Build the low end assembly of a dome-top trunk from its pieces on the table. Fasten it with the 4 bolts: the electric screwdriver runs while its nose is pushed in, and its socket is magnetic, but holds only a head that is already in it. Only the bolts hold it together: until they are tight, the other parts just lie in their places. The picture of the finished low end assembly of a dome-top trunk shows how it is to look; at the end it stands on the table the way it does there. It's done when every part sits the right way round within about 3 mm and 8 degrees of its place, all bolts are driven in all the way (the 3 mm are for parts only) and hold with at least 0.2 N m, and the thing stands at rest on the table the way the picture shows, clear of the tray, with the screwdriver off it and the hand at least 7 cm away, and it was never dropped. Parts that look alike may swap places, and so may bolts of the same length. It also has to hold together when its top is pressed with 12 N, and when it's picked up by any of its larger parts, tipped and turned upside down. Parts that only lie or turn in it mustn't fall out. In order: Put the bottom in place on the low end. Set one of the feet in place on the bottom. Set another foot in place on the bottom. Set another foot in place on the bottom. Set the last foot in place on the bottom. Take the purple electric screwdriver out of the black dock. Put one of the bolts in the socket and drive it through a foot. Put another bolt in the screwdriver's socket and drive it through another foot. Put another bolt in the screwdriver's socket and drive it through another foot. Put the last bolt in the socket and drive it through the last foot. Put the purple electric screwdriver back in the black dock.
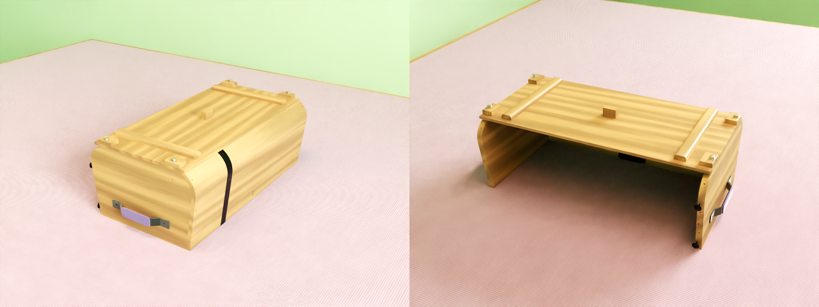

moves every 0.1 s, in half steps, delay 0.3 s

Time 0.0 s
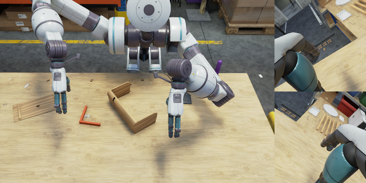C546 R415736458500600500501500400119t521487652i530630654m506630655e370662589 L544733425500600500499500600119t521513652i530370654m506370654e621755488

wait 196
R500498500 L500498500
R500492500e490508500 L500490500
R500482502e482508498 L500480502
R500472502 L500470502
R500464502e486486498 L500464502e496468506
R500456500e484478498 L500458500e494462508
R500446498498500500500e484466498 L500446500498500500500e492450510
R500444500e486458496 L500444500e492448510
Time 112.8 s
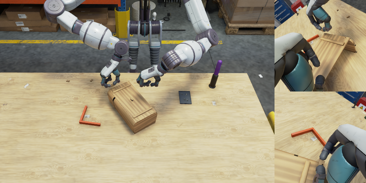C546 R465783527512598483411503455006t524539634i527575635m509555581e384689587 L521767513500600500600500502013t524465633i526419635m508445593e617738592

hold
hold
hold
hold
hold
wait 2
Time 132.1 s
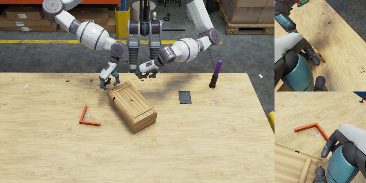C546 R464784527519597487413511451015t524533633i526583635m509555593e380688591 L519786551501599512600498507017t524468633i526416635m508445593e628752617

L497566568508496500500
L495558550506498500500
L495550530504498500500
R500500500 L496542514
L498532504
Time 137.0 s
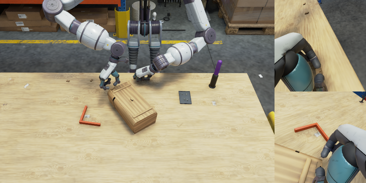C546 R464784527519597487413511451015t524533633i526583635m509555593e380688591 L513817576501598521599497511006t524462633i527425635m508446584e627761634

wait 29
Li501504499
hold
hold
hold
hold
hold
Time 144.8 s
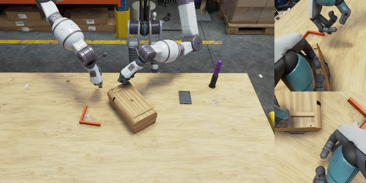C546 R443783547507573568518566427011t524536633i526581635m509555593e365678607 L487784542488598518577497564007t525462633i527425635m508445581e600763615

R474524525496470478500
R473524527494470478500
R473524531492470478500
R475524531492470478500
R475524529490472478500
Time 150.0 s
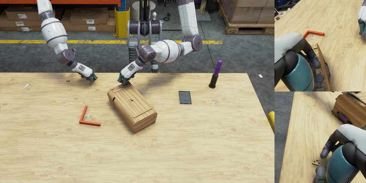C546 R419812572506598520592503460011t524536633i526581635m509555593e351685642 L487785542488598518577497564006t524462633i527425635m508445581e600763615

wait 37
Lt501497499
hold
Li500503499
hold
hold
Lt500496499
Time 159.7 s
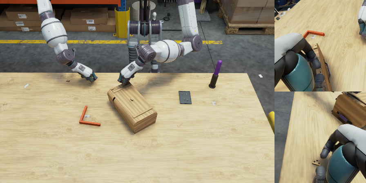C546 R419812572506598520592503460011t524536633i526581635m509555593e351685642 L487785542488598519577497564006t524462634i527425636m508446586e600763615

L500514498506504500500
L502514498504502500500
L500508498
hold
L500502500
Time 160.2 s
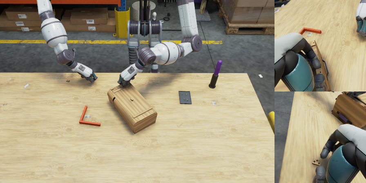C546 R419812572506598520592503460011t524536633i526581635m509555593e351685642 L487788542490596525579492561006t524462634i527425636m508446586e599762613

hold
hold
Lt500497499
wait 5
Lt500498499
hold
hold
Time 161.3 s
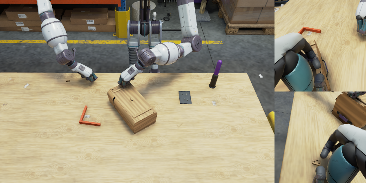C546 R419812572506598520592503460011t524536633i526581635m509555593e351685642 L487788541490596525579492561005t524461633i527425636m508446587e599762613

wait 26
Lt500499500i500501500
Lt500499500i500501500
Lt500501500i500499500
hold
Lt500502500i500498500
Lt500502500i500497500
Lt500505500i499494500m500500501
Lt500505500i499493500m500500503
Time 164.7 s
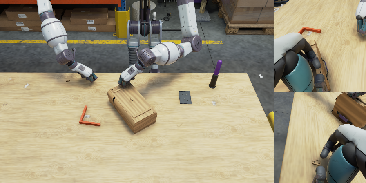C546 R419812572506598520592503460011t524536633i526581635m509555593e351685642 L487788542490596525579492561006t524462633i527425636m508446587e599762613

Lt500503500i499494500m500500505
Li499496500
Lm500500503
hold
Li500499500
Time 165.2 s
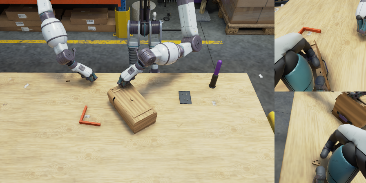C546 R419812572506598520592503460011t524536633i526581635m509555593e351684642 L487788542490596525579492561016t524467633i526417635m508446591e599762613

hold
hold
hold
hold
Li500501500
hold
hold
hold
hold
hold
hold
hold
hold
hold
hold
Li500501501
hold
hold
hold
hold
hold
Li500499500
hold
hold
hold
hold
hold
hold
hold
hold
hold
Li499499500
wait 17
Li499500500
hold
hold
hold
Li500501500
hold
hold
hold
Li500499500
hold
hold
R504504502 L500496500
R512510506 L500488500
R518514510 L500480500
R514516508 L500478500
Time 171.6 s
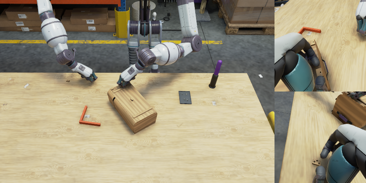C546 R420812572506598520592503460011t524536633i526581635m509555593e351685642 L487788542490596525579492561016t524467633i526417635m508446592e599762613

R508518506 L502484500
R502518502
R500512500 L500500500
hold
R500502500
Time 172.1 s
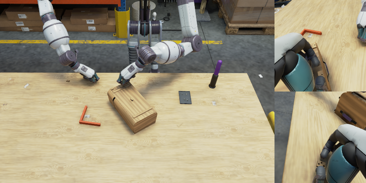C546 R422816574506598520592503460011t524536633i526581635m509555593e352687641 L488784542490596525579492561016t524467633i526416635m508446592e599761611

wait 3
Rt500504500i500497500
Rt500506500i500495500
hold
Ri501496500
Ri501496500
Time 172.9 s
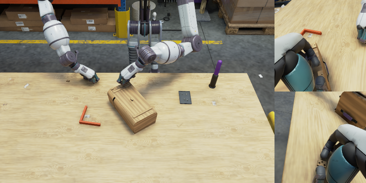C546 R422817573506598520592503460006t524539633i526578635m509555593e352687640 L487784542490596525579492561016t524467633i526416635m508446592e599761611

Rt499502500
Rt500502500
Rt500499500m500500499
Rt500501499i500498499m500500496 L500500500
hold
Rt500503499i500497499m500500496
Rm500500496
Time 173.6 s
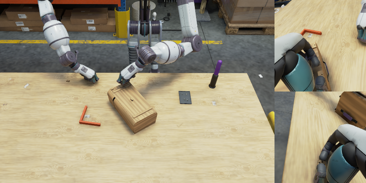C546 R422817573506598520592503460001t524542633i527573635m509555592e352687640 L487784542490596525579492561016t524467633i526417635m508446592e599761611

Rm500500496
Rm500500496
Rm500500496
Rm500500496
hold
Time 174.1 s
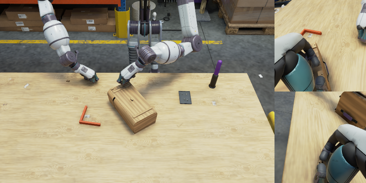C546 R422817573506598520592503460001t524543633i527573635m509555585e352687640 L487784542490596525579492561016t524467633i526416635m508446592e599761611

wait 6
Rm500501500
hold
hold
hold
Ri500496499
hold
hold
hold
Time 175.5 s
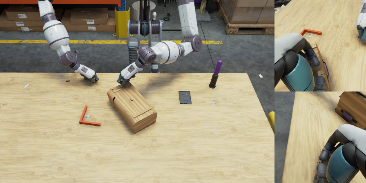C546 R422817573506598520592503460001t524543633i527572635m509556581e352687640 L488784542490596525579492561016t524467633i526417635m508446592e599761611

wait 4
Ri501497498
hold
hold
R500498500 L500494500t500501500i500499500
R500490502 L500480500
R500478500502502500500e496482502 L502462498500498502500
R500468500506504500500 L510446498500496508500
R502460496510510498500 L518442496500492516500
R506454494518516496500 L528458491503488526500
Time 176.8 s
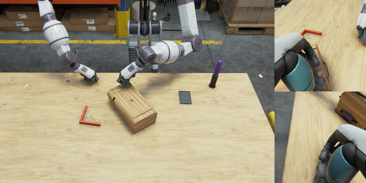C546 R422815574506598520591503460001t524543633i527572635m509556581e352686641 L487782542490596525579493561017t524468633i526416635m508446592e599761610

R514450486524520494500 L534474487503486534500
R532452475528522493500 L538482487503486538500
R545458469530524493500 L536484487503484538500
R551462465530526493500 L536484487503484538500
R551462465530526493500 L536484487503484538500
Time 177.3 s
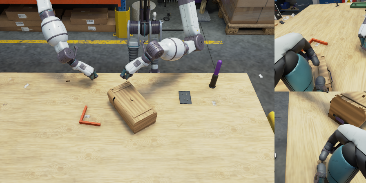C546 R424804572512594533586506449001t524543633i527572635m509556581e351683640 L492770539469592524573507568017t524468633i526416635m508446592e606764619

R553462465528526493500 L538484489503484536500e507526570
R553460465528526493500 L538486489503484536500
R553460467528526493500e513500462 L536488489501484538500
R551460467528526493500 L536488489501482538500
R551460467530526491500 L534488489503482538500
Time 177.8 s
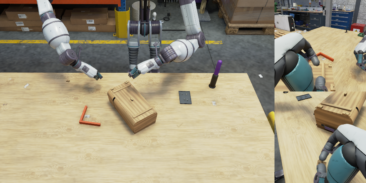C546 R438793564527581551573518434001t524543633i527572635m509556581e355685631 L501765536438576519557527578017t524468633i526416635m508446592e610769636

R551460469530526491500 L532484489503484538500
R551462469528526493500 L532486491503484538500
R549464471528526493500 L532488493503484538500
R551462469528526493500e515496468 L530488491503484538500
R555464469530526491500 L530488489503484538500
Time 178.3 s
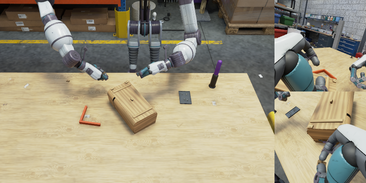C546 R454781555547562563556534425001t524543633i527572635m509556581e358685623 L509759533413549508531542585017t524468633i526416635m508446592e606775651

R555466469528526491500 L530488489501484538500e453516545
R555470471528524493500 L530490491503484536500e475510539
R555466469528526493500 L530488491503484536500e489506532
R557466467530526493500 L528484491501484538500e485504528
R555468469530526493500 L526488491503482538500e475506529
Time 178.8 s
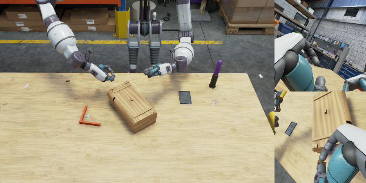C546 R469771547565542564541551424001t524543633i527572635m509556581e362685615 L517754530402518496505546589017t524468633i526416635m508446592e597779663

R555468469528526493500 L524488490503484538500e457510527
R553470473528526493500 L522490490503484534500
R553470473528526493500 L512488490501486530500
R555466471528526493500 L486484488500490522500
R557468471528526493500e519490470 L466486487500496514500
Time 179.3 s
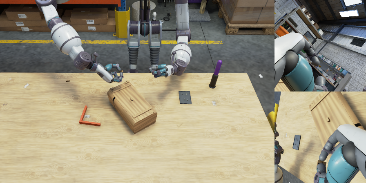C546 R483762540579524556529566431001t524543633i527572635m509556581e366684607 L523749527402489483480542588017t524468633i526416635m508446592e589781669

R559468471530526491500 L460490489500498506500
R557468471530526493500e518498478 L468490491e484500490
R557468473530526493500
R555466473526526493500
R552472475524524494500e516498478 L500500502
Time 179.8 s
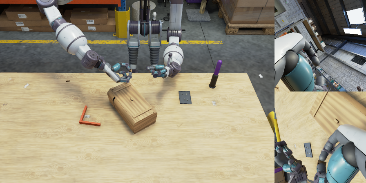C546 R498753531591505541520581445001t524543633i527572635m509556581e371683600 L518745524406476477469539587017t524468633i526416635m508446592e575782669

R546476479522520496500e514508484
R532482485518516496500
R520486490510510498500
R508496498506506500500 L500500500
R504500500502502500500
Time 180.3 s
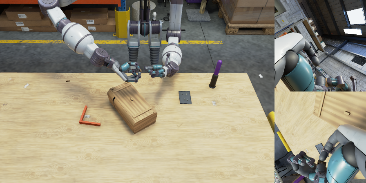C546 R512745524597493521515591461001t524543633i527572635m509556581e375684595 L517745524406476477469539587017t524468633i526416635m508446592e575782669

R500500500t501503500
hold
Rt501503499i500496499
hold
hold
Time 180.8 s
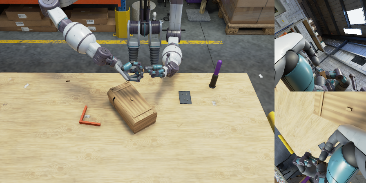C546 R513744523598492518514592464001t525543634i527572635m509556581e375683595 L517745524406476477469539587017t524468633i526416635m508446592e575782668

hold
hold
hold
Rt500504498
hold
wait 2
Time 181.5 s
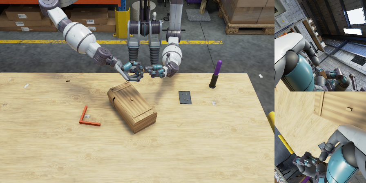C546 R513744523598492518514592464001t525542634i527572635m509556581e375683595 L517745524406476477469539587017t524468633i526416635m508446592e575782668

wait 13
Rt500503498
hold
hold
hold
Rt501504499
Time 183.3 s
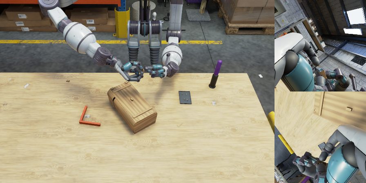C546 R513744523598492518514592464001t524542633i527572635m509556581e375683595 L517745524406476477469539587017t524468633i526416635m508446592e575782668

hold
hold
L500500500502500500500
L496500500504498500500
Rt500503498 L492498500508496502500
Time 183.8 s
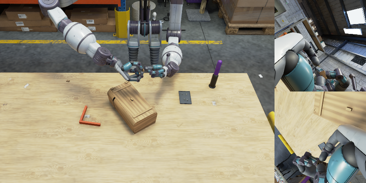C546 R513744523598492518514592464001t525543634i527572635m509556581e375683595 L517745524406476477469539587017t524468633i526416635m508446592e575782668

L486496500510492502500
Rm500499501 L486496500512492502500
L486496498510494502500
L486496496508496502500
L486496496
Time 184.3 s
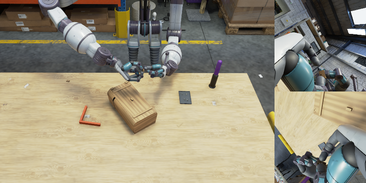C546 R513744523598492518514592464001t524542633i527572635m509555581e375683595 L515744523407477471465532588017t524468633i526416635m508446592e576782671

Rm500501499 L488498498
hold
L496500500
hold
hold
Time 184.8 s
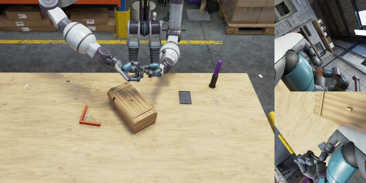C546 R513744523598492518514592464001t524542633i527571635m509555581e375683595 L512744523408477469463529588017t524468633i526416635m508446592e575782671

hold
Lt500497500i500503500
Lt500495500i500505500
hold
Li500505500
Li500505500
Lt500499500
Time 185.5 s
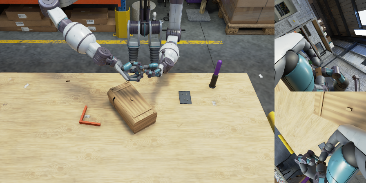C546 R513744523598492518514592464001t524542633i527572635m509556581e375683595 L512744523408477469463529588012t524464633i526419635m508446592e575782671

Lt500498500i500502500
Lt500497500i500499500
Lt500501499i500501499
Lt501499499i501504499m500500498
Lm500501496
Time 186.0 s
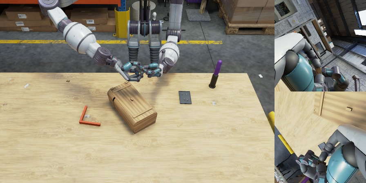C546 R513744523598492518514592464001t524542633i527572635m509556581e375683595 L512744522408477469463529588007t524462634i526424636m508446592e575782671

Rt501504499 Lt500498499
Lt500497499i500504499m500500496
Lm500500496
Lm500500496
Lm500500496
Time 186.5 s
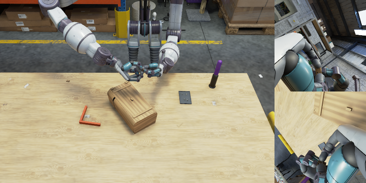C546 R513744523598492518514592464001t524543633i527572635m509556581e375683595 L512744522408477469463529588005t525461633i527425635m508447589e575782671

hold
Lm500499497
hold
Rm500499501 Lm500499499
Rt501503498
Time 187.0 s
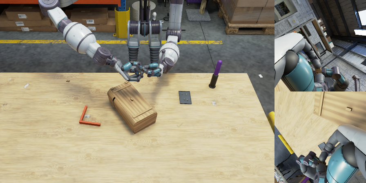C546 R513744523598492518514592464001t524543634i527572635m509556581e375683595 L512744522408477469463529588005t524461633i527426635m508445581e575782671

hold
Rt500501499i500499499 Lm500500501
Rt500500501i500501500m500501499 Li501503499
Rt500499500
Ri500501500 Lt500498499m500500501
Rt500498500i500501500 Li500502499
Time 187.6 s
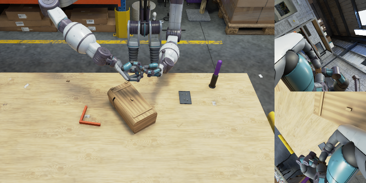C546 R513744523598492518514592464001t524542634i527572635m509555581e375683595 L512744523408477469463529588006t524461633i527426635m508445582e575782671

Rt500498500i500503500m500500501 Lm500500501
Rt500495500i499506500m500499506 Lm500500502
Rt500495500i499507500m500500507
Rm500500507
Rt500499500m499499506
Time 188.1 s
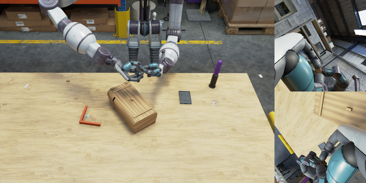C546 R513744523598492518514592464005t524539633i527576635m509555583e375683595 L512744523408477469463529588006t524462633i527426635m508445583e575782671

hold
Rm500500503
hold
hold
hold
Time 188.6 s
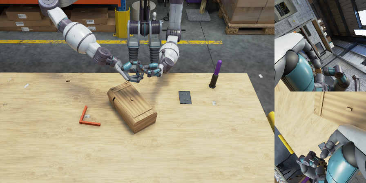C546 R513744523598492518514592464011t524536633i526581635m509555593e375683595 L512744523408477469463529588006t524462633i527426635m508445585e575782671

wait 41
Li500501500
hold
hold
hold
hold
hold
Lm500500501
